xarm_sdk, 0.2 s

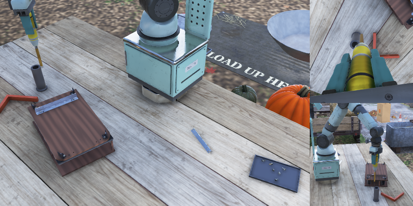R 339 -346 302, -1 1 -100, 73 68 0, 34. Camera 835 707 871, -56 -51 -66, -67 75 -1
arm.set_servo_cartesian([338.6, -346.4, 302.0, 179.9, -0.7, 133.2])
arm.set_gripper_position(306)

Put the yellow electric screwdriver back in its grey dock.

arm.set_servo_cartesian([338.8, -384.0, 298.5, 180.1, -0.4, 133.2])
arm.set_gripper_position(0)
